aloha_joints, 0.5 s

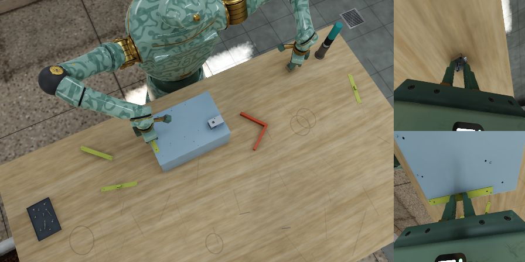R joints -10 130 29 130 138 -77 165, 422 -272 150, 0 0 -100, 100 1 0, 17. L joints 137 107 -122 128 119 -114 -68, 348 460 44, 0 0 -100, -77 63 0, 21. Torso joints 172. Base. Camera 862 -271 1384, -29 13 -95, 43 90 0
[2.388, 1.870, -2.122, 2.241, 2.080, -1.987, -1.191, 0.19, -0.170, 2.268, 0.507, 2.268, 2.406, -1.351, 2.875, 0.15, 0.172, 0.000, 0.000, 0.000]

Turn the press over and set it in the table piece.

[2.384, 1.865, -2.111, 2.240, 2.091, -1.994, -1.185, 0.00, -0.175, 2.268, 0.506, 2.272, 2.397, -1.344, 2.877, 0.29, 0.172, 0.000, 0.000, 0.000]
